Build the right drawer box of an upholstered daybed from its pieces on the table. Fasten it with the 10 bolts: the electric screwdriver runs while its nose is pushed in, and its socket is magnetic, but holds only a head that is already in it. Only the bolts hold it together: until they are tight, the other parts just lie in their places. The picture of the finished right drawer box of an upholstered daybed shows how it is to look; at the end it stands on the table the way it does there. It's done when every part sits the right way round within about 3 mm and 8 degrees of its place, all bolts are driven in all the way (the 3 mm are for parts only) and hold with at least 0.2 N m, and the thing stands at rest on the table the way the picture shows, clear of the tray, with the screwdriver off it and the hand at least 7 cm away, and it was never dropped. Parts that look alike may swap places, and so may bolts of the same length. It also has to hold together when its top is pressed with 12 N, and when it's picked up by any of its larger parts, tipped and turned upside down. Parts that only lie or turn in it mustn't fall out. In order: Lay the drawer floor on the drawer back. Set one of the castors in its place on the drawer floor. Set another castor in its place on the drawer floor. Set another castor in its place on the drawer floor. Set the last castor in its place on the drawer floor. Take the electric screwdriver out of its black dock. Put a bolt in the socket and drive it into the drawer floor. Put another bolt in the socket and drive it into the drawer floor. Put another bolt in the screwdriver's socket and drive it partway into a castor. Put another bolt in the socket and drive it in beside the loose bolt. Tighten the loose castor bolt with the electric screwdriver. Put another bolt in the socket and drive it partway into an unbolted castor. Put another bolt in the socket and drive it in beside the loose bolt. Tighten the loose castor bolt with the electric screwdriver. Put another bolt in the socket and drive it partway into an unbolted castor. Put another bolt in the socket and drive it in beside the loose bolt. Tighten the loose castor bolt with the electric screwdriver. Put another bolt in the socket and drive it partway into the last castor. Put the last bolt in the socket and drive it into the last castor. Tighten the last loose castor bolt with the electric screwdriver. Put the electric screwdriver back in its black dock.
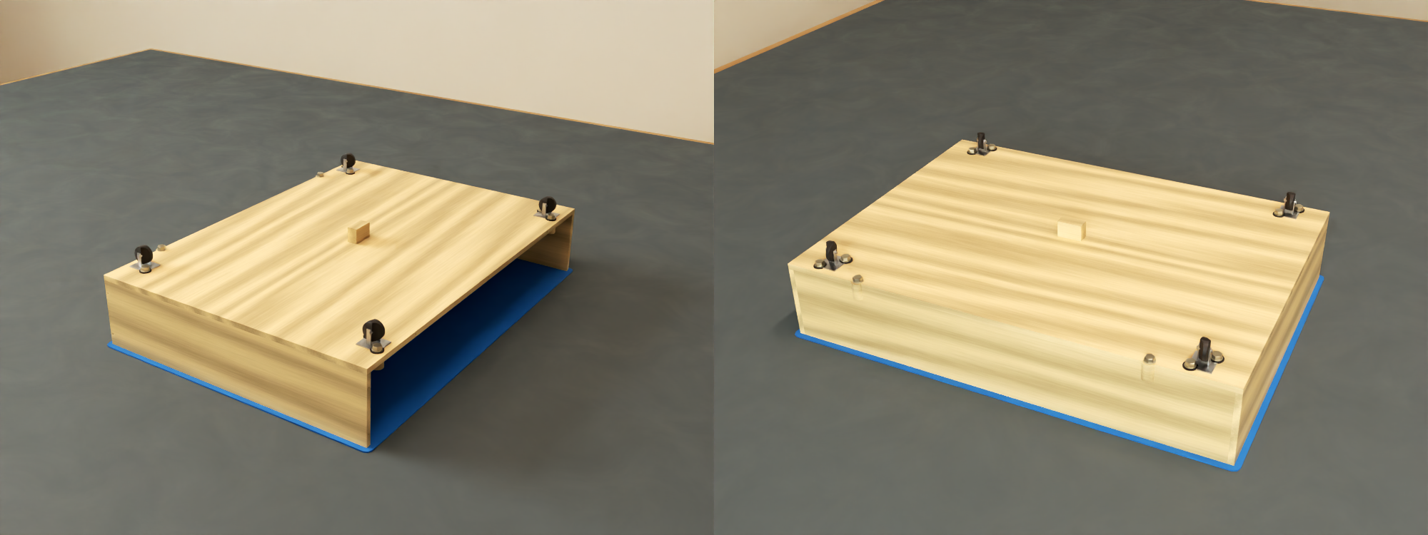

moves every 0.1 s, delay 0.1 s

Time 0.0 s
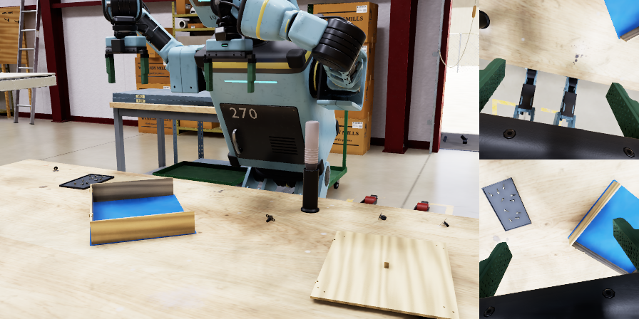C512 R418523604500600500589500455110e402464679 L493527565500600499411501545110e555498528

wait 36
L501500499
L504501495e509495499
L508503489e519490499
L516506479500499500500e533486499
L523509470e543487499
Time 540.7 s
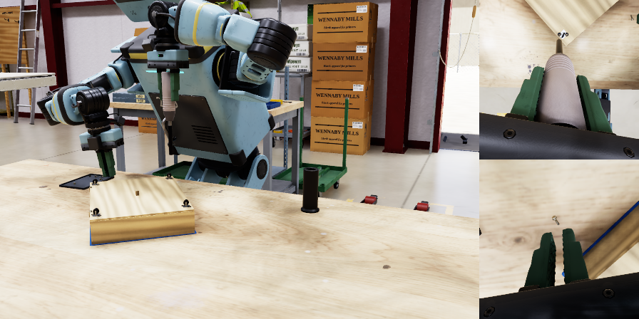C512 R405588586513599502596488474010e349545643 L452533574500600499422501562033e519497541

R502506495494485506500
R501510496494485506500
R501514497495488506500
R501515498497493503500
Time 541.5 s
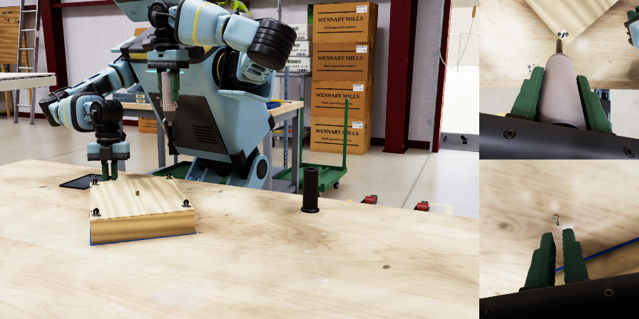C512 R406597583501600492600499505010e351545642 L452533574500600499422501562033e519497541

hold
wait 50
R501502501
R501505503
R501508503
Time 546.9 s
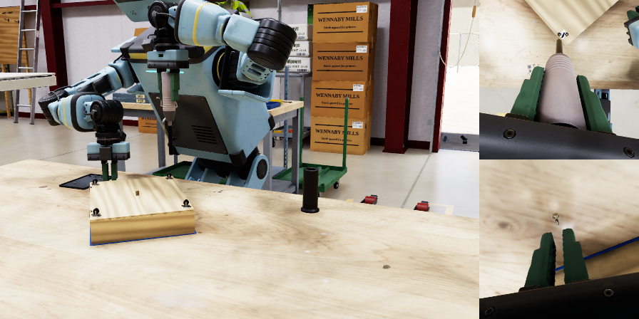C512 R406597584501600491600499505010e351545642 L452533574500600499422501562033e519497541

R500509503
R500509502
R500507500
R500504500
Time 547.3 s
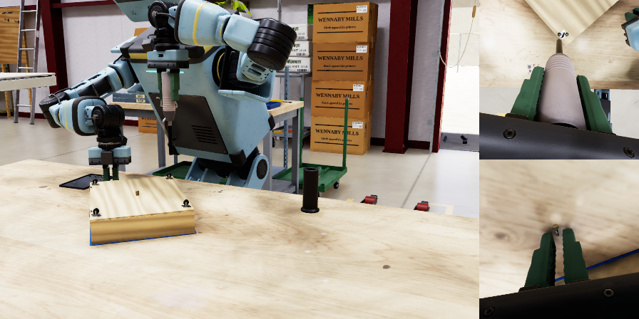C512 R406601585501600491600499505010e351547643 L452533574500600499422501562033e519497541

hold
R500502500500500500490
hold
hold
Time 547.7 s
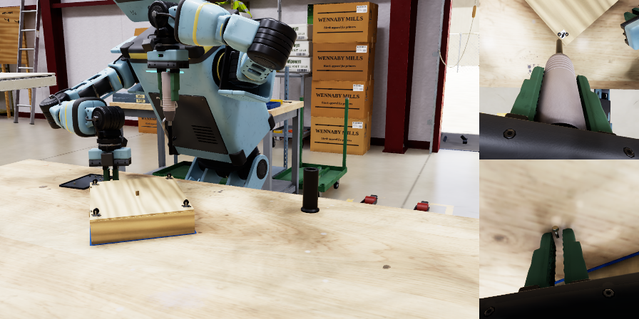C512 R406601585501600491600500504004e351548643 L452533574500600499422501562033e519497541

hold
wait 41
R501498501
R501492501
R500483501502503498500
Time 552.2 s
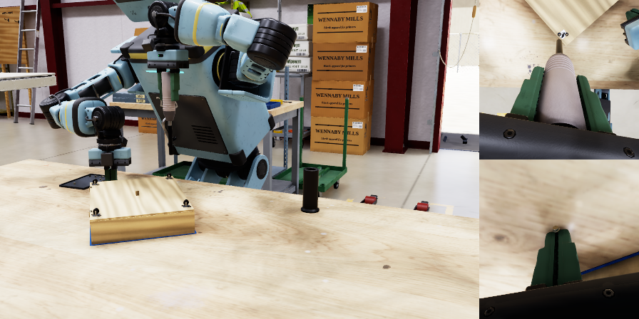C512 R406601585501600491600499505001e351548643 L452533574500600499422501562033e519497541

R499476503504508496500
R499477504506511494500
R499483504507513493500
R499490504508514492500
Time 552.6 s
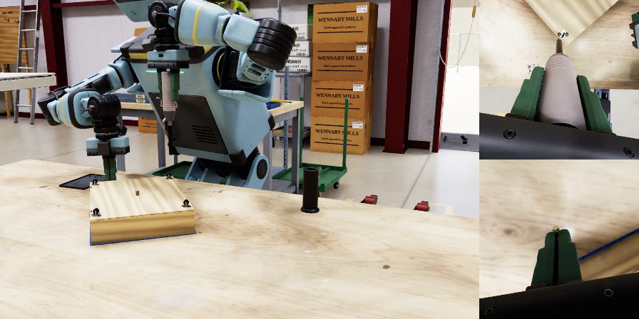C512 R406592586506600496600494494001e350545643 L452533574500600499422501562033e519497541

R500494504507514492500
R500495504507514492500
R499495504507514493500e496501505
R499495504507514493500
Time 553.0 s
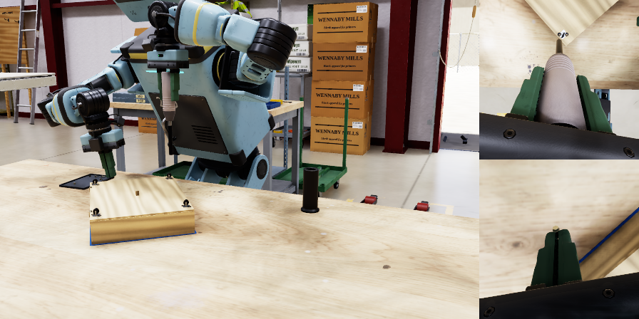C512 R406589588518598505594484471001e349547645 L452533574500600499422501562033e519497541

R499495504507514492500
R499495504507514492500
R500495503507514492500
R500495503508514492500
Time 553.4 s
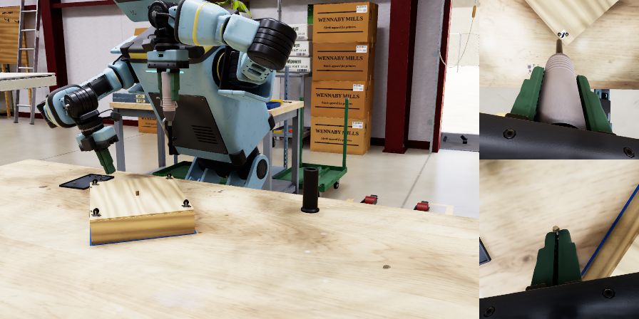C512 R405586590531594510584478450001e347548647 L452533574500600499422501562033e519497541

R499495504508514492500
R499495504507514493500
R499495503507514493500
R499495503507514492500
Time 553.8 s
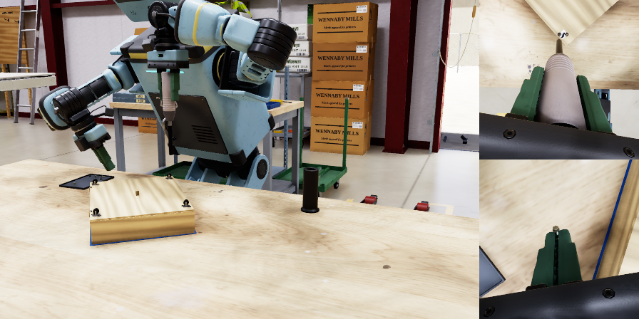C512 R405584591545589512567476430001e346551651 L452533574500600499422501562033e519497541

R499495503507514492500
R500494502507514492500
R499495502507514492500
R499495502507514492500
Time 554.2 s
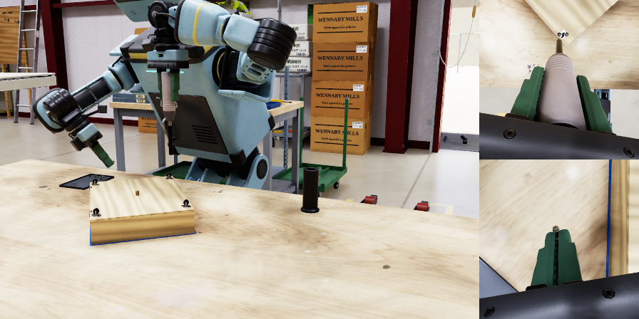C512 R405581592558581510547477415001e345554655 L452533574500600499422501562033e519497541

R499494503507514492500
R499493502507514493500
R499494502507514492500
R499495502507514492500
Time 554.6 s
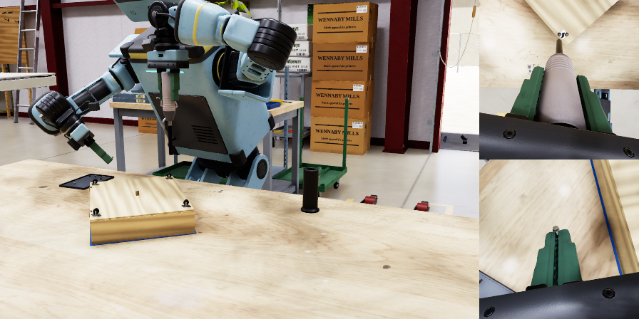C512 R405579593568573505525483405001e343557661 L452533574500600499422501562033e519497541

R499495501507514492500
R498494501507514492500e494503514
R499494502507514492500
R499495502506512493500 L496498502500500501500
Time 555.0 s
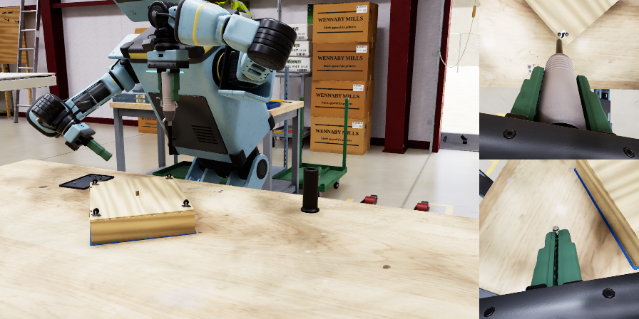C512 R404576594577564496502492400001e341559667 L452533574500600499422501562033e519497541

R499496501505509495500 L490498506500500503500
R499498501503506497500 L479497511500500506500
L467495518501500510500
L459494522502500512500
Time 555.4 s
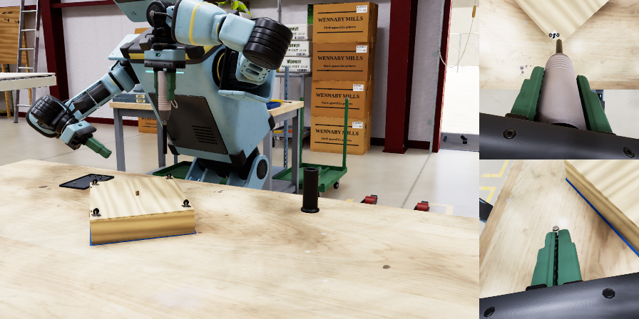C512 R404574594581558489487500401001e340561672 L447532577495600499422497562033e515497540

L455493523502500514500
L455494523502500514500
L458496522502500513500
L467500516501500510500
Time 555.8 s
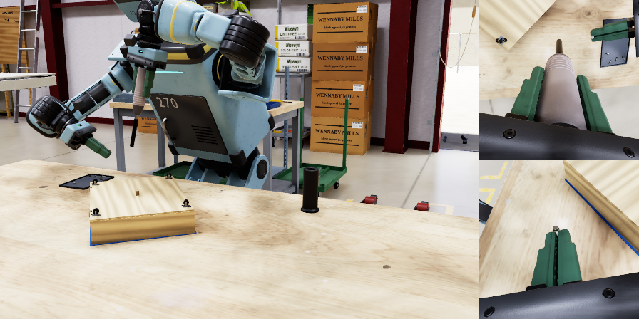C512 R404574594581558489487500401001e340561672 L428530587476597501424480562033e501495540

L480505508501500506500
L491506502
L497503500
hold
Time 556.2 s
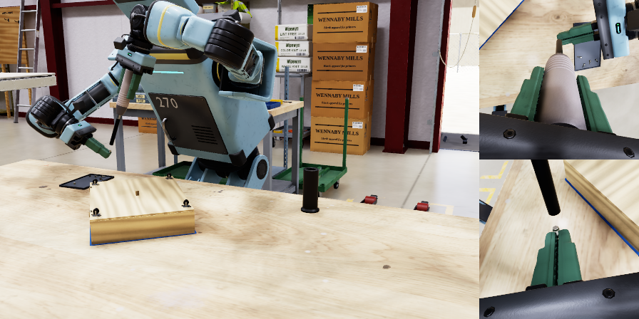C512 R404574594581558489487500401001e340561672 L418532591467594503426472562033e494497540

hold
hold
hold
hold
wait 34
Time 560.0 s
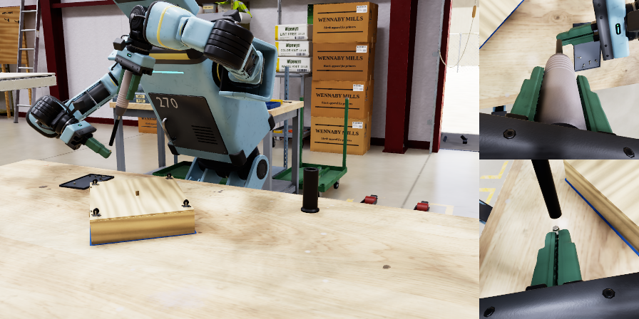C512 R404574594581558489487500401001e340561672 L418532591467594503426472562033e493497540

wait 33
R500499500
R500496498
R500493497
R500492497
R501492498
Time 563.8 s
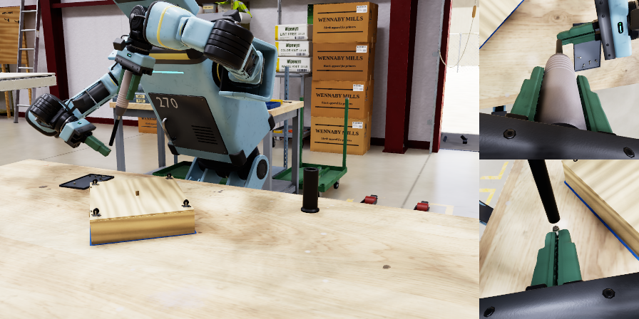C512 R404572593581558489487500401001e340560671 L418532591467594503426472562033e493497540

R502494499
R502496500 L500499500499501501500
R501497500 L500499500497507501500
L501500500495514501500
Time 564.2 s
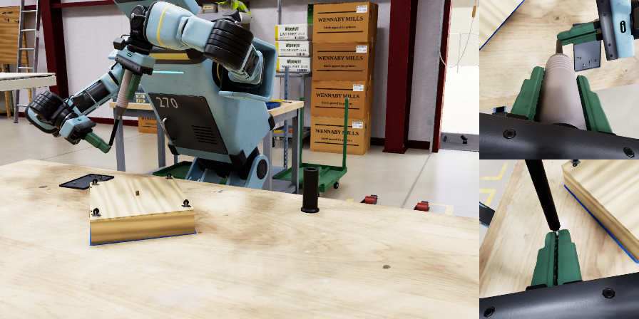C512 R404570593581558489487500401001e340559670 L418532591466594502428472564033e493497540

R501498500 L501500500494517501500
L500501500494518500500
L500501501494518500500e499500500
L500501501494517501500
